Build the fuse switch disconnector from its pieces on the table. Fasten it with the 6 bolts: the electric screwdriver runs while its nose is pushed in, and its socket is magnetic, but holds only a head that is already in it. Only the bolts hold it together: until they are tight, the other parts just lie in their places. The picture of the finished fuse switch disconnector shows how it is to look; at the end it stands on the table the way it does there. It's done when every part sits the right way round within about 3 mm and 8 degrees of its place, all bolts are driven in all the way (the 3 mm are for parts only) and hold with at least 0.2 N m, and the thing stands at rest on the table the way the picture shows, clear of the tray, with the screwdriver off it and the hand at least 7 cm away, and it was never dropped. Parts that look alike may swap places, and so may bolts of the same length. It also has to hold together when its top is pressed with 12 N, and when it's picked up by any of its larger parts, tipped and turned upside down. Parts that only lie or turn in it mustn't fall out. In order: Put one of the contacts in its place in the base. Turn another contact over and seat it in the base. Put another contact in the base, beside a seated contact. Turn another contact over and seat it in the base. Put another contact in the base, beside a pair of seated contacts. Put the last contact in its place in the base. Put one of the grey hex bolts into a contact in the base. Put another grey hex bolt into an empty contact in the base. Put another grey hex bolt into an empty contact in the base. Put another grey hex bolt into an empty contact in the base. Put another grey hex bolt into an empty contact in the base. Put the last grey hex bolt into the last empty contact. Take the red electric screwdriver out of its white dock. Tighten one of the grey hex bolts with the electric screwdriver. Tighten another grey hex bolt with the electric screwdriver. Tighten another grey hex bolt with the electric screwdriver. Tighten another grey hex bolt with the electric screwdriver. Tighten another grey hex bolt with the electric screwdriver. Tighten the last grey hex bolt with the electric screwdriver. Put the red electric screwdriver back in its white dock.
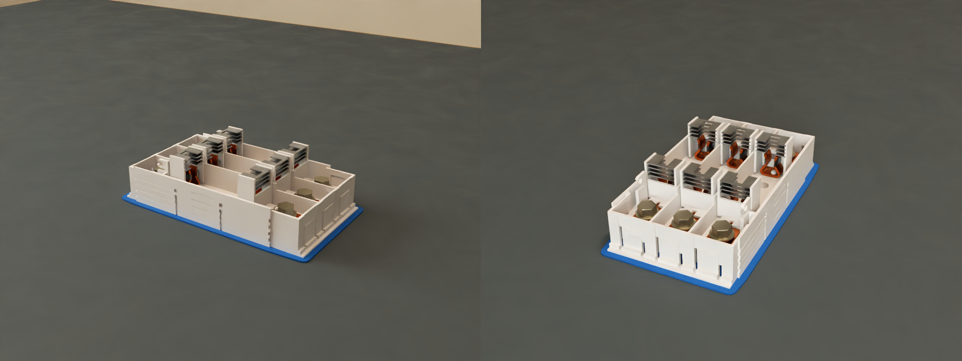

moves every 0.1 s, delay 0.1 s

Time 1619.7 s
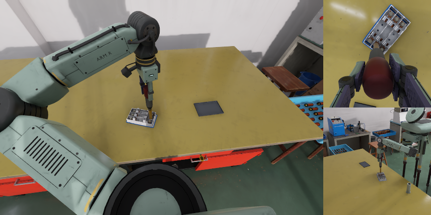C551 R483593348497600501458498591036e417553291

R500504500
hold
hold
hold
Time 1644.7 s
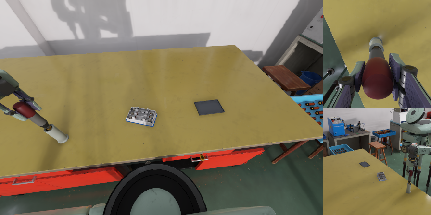C551 R379589320498600502520498598036e408551236

hold
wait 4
R500499500
R500501500
R500503500
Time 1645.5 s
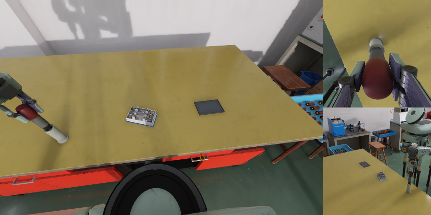C551 R379590320498600502520498598036e408552236

R501504500
R501504500
R500504501
R500504501
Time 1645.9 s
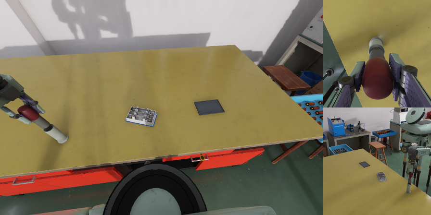C551 R379592320497600503520498598036e408553235

R500497500
hold
hold
hold
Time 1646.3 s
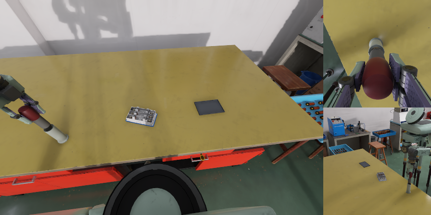C551 R379592320498600502520498598036e408553236

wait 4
R500500500
R500501500
R500501500
R500501500
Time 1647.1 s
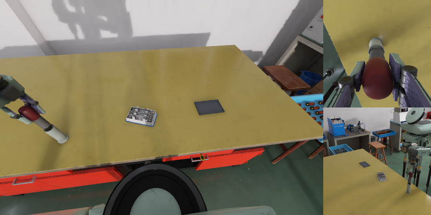C551 R379593320498600502520498598036e408553235

R501501500
R501502500
hold
hold
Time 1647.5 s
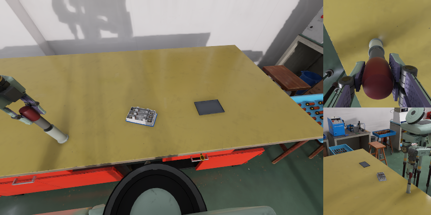C551 R379593320497600503520498598036e408554235

hold
R501500500
R501501500
hold
hold
hold
R500501500
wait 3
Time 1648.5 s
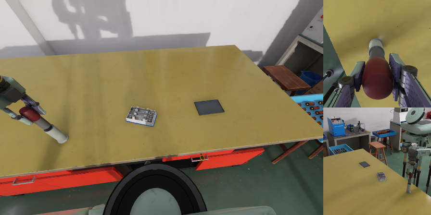C551 R378593320497600502520498598036e408554235

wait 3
R501501501
hold
R502500500
hold
R502501499
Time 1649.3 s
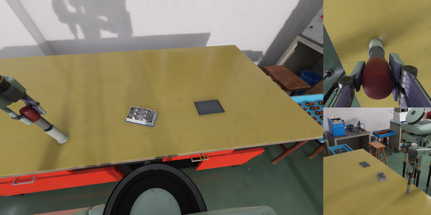C551 R379593320496600502520498598036e408554235

R501501499
R500500499
hold
R500501499
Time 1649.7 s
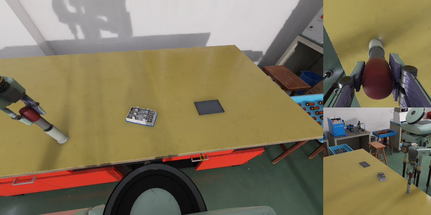C551 R379593320497600503520498598036e408554235

R500501500
R499501501
R499500501
R500500501
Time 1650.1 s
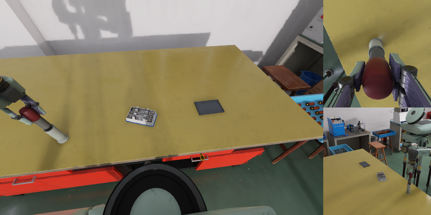C551 R378593320498600502520498598036e407554236

R500501502
R501501502
R502500502
hold
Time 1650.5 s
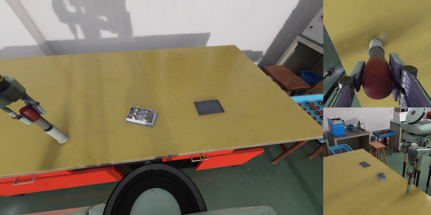C551 R379593321497600501519499598036e407554236

R502501501
R503501501
R504500501
R503500500
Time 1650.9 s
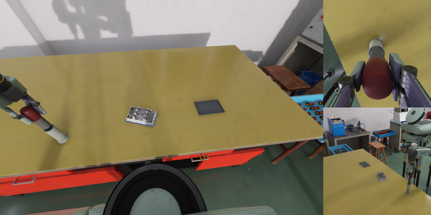C551 R379593321496600502519499598036e408554236

R503501499
R502501499
R501501500
R500500500
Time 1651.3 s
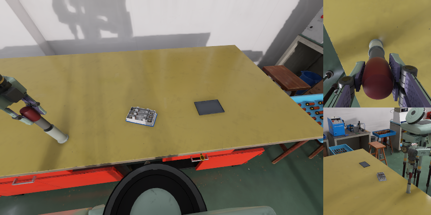C551 R379593320496600503519498598036e408554235

R500501500
R499501500500501499500
hold
R499500500
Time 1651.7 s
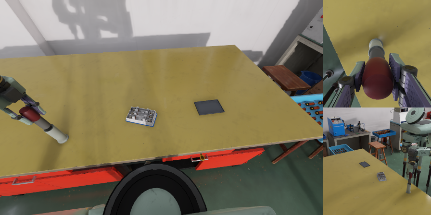C551 R378593320497600503520498598036e407554235

hold
R499501500500499500500
R499501499
R499501498
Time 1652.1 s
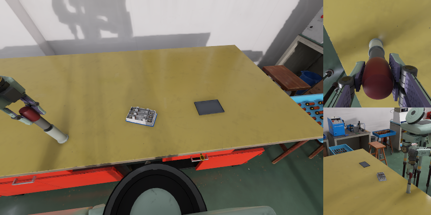C551 R378593320498600503520498598036e407555236

R499500498
R498500498
R498501498
R497501497
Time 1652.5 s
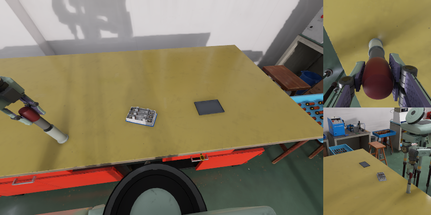C551 R378593320498600504520497598036e407555235

R496501498
R496500498
R496500499
R497500499499500501500
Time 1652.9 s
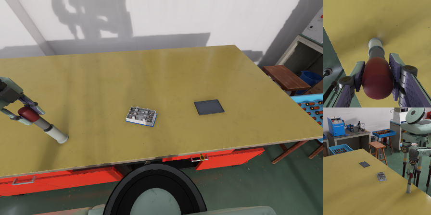C551 R378593320500600504520496598036e407555235

R498499499
R499498500
R500497500
R501498500
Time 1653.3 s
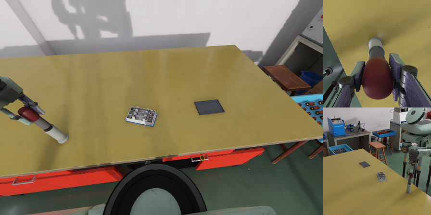C551 R378593320500600503520497598036e407555236

R501499500
R500501500
hold
R500502500
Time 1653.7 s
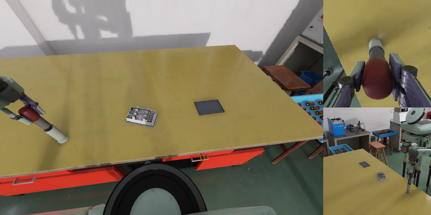C551 R378593320499600503520497598036e407555236

hold
R500501500
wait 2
R499501501
R499501502
R499500503
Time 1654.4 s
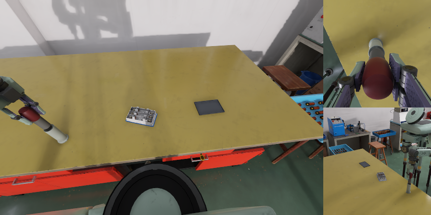C551 R378593320499600503520498598036e407555236

hold
R499501504
R500501504
R500500505
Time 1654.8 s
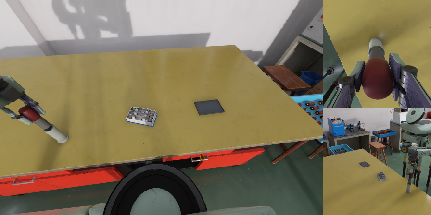C551 R378593321499600502520499598036e407555237

R501500505
R501500506
R502500504502500501500
R502500503502500500500
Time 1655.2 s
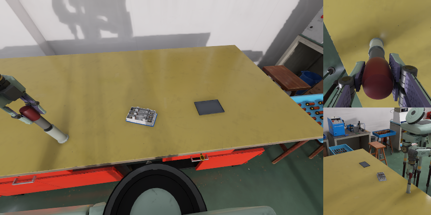C551 R378593321499600500519500598036e407555238

R501499501
R501497500
R501497500
R501499500
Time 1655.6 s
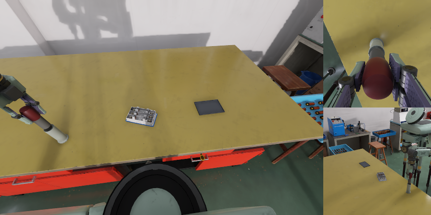C551 R378593321498600501519500598036e407555237

R501501500
hold
R500501500
hold
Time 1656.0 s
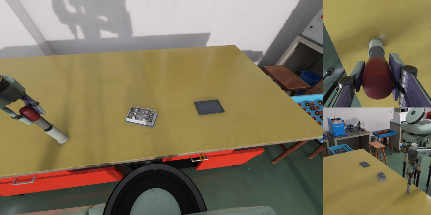C551 R378593320498600502519499598036e407555237

hold
hold
R501501500
R502501501
R503501500
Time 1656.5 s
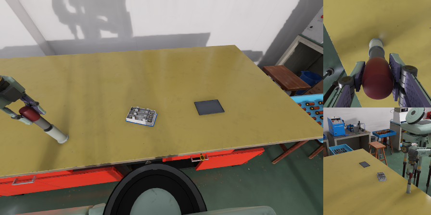C551 R378593320498600502519499598036e407555237

hold
R504501500
R504500500
R504501499
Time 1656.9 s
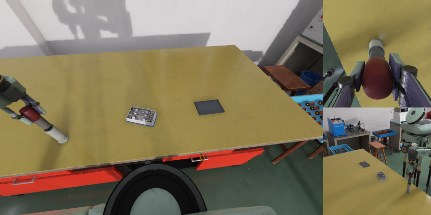C551 R379593320497600502519499598036e407555236

R503500498
R502499498
R501497499499501497500
R500498499
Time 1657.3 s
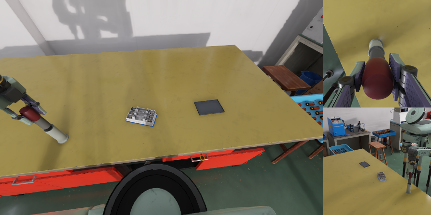C551 R379593320497600503519498598036e407555235

R499499500
R500501499
R500501499
hold
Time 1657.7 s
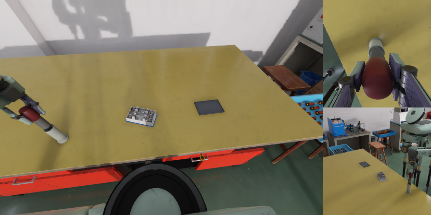C551 R378593320498600502520498598036e407556236

R500500500
R499501500
hold
hold
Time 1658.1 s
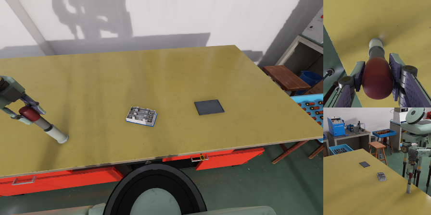C551 R378593320499600502520499598036e407556237

hold
R501501498
hold
R500500497
R500501497
R501501496
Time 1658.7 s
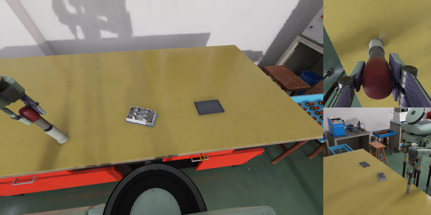C551 R378593320498600503520498598036e407556236

R500501495
R499500495
hold
R499501497
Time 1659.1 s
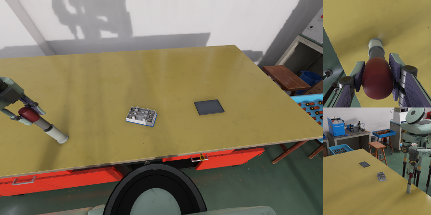C551 R378593320499600504520496598036e407557235

R499501498
R499501499
R499501500
R499501500
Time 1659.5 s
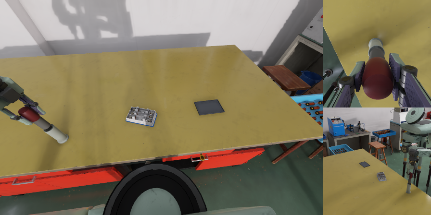C551 R378593320499600503520497598036e407556236

R499500501
hold
R500501501
hold
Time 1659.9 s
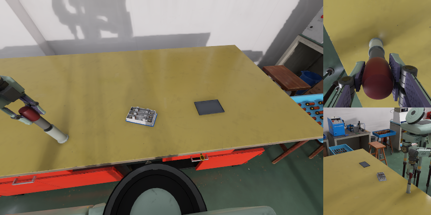C551 R378593320499600502520499598036e407556237

hold
R499500500
R498500499
R497501499
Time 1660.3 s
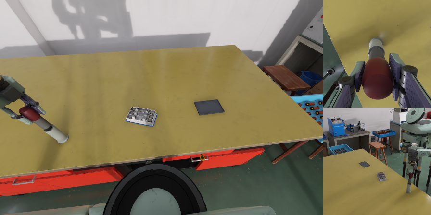C551 R378593320499600501520499598036e407556237

R497501499
R497500499
R496500499
R495501499
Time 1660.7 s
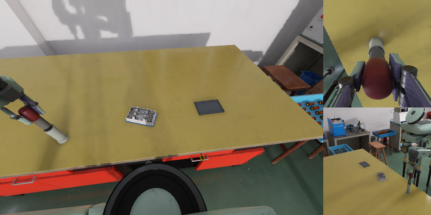C551 R378593320501600502520498598036e407557237

R495501499
hold
R497500499
R499501499
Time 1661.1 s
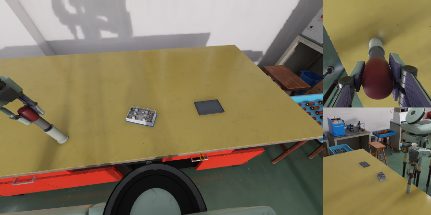C551 R377593320502600502520498598036e406557238

R500500499
R500500500
R500501500
R501501500
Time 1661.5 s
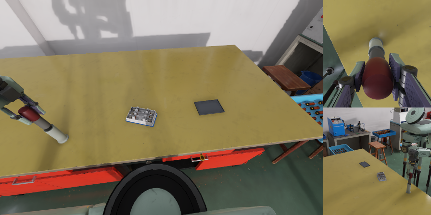C551 R378593320500600502520498598036e407557237

R501500500
hold
R501501500
hold
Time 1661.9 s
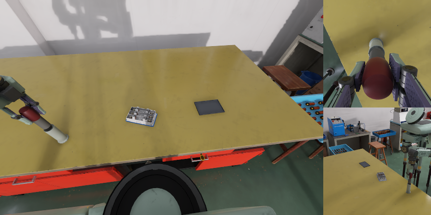C551 R378593320499600502520499598036e407556237

R499500501
hold
R498501501
R499501502
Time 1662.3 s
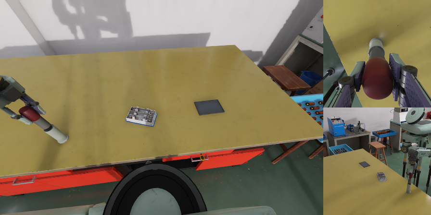C551 R378593321499600501520499598036e407556238

R498501503
R498500503
R497500503
R498501504
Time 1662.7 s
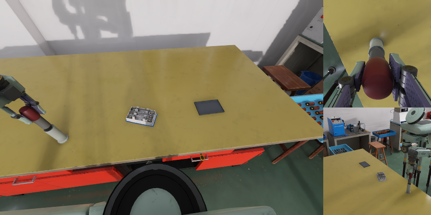C551 R378593321500600500520500598036e406556239

R498501505
R499501504
R499500503
R500501501
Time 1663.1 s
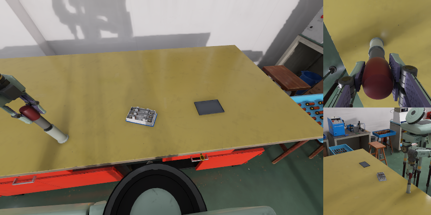C551 R378593321500600499520501598036e406556240

R500500500
R501500500
R501501499
hold
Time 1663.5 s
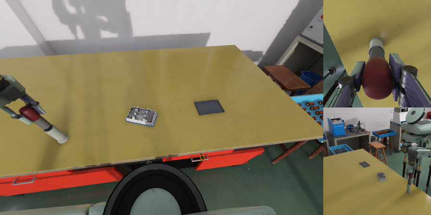C551 R378593321499600500520500598036e407557238

hold
R500500499
hold
R500501500
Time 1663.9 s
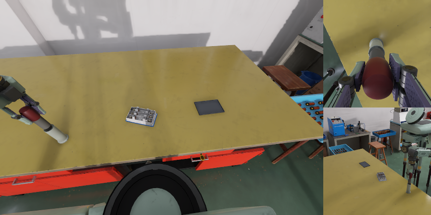C551 R378593320499600502520499598036e407557237

R501501501
R501501502
hold
hold
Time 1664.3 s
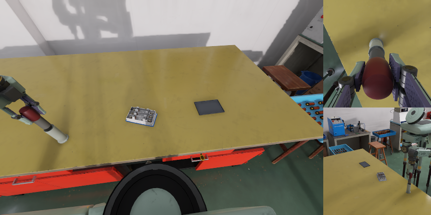C551 R378593321498600501520499598036e407557238

hold
hold
Re490560520
hold
hold
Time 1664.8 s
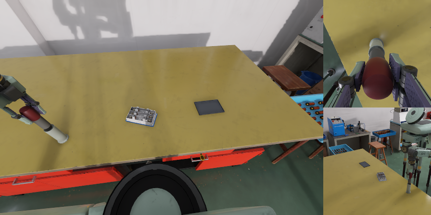C551 R378593321498600501521500598036e405563240

hold
R501501501501500499520
R500502501501500499500
hold
